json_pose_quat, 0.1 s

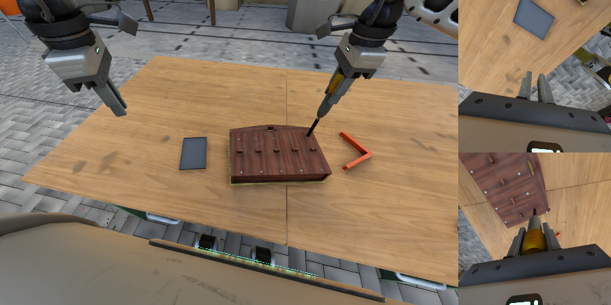R 521 -186 999, 0 -1 -100, 100 5 0, 34. L 330 300 1030, 0 1 -100, -87 -50 0, 14. Base. Head 11 55. Camera 111 14 1243, 57 11 -82, 20 -98 0
{"right": {"position": [0.521, -0.186, 0.999], "rotation": [0.003, 0.689, 0.725, -0.002], "gripper": 0.034}, "left": {"position": [0.330, 0.300, 1.030], "rotation": [0.002, -0.866, 0.501, 0.003], "gripper": 0.014}, "base": [0.000, 0.000, 0.000], "head": [0.197, 0.956]}

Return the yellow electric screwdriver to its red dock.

{"right": {"position": [0.521, -0.186, 1.000], "gripper": 0.025}, "left": {"position": [0.330, 0.301, 1.029]}}
